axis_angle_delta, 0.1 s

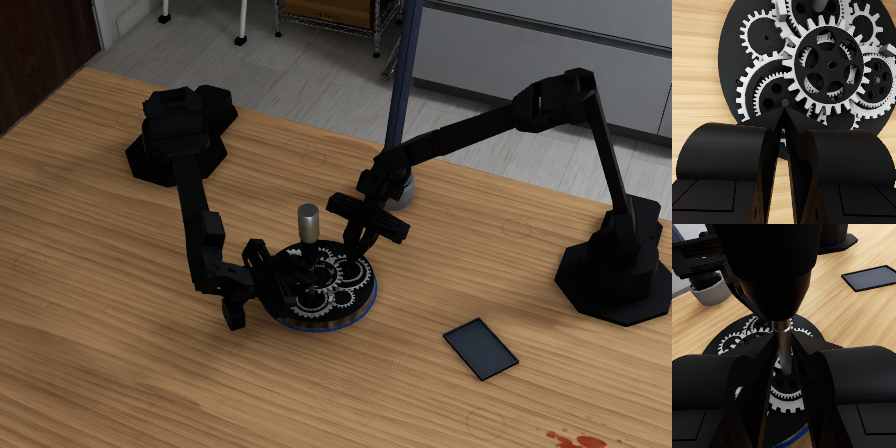R 347 -4 90, -72 53 -45, 64 76 -11, 11. L 241 24 43, 37 -17 -91, -5 -99 16, 0. Camera 1323 502 1231, -66 -31 -68, -41 91 -1

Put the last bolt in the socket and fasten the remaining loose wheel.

right position: 0.0 0.0 0.0; rotation: -0.01 -0.02 1.00 5.9; gripper: 0.1
left position: 0.0 0.0 0.0; rotation: -0.12 0.55 0.82 0.1; gripper: 0.0
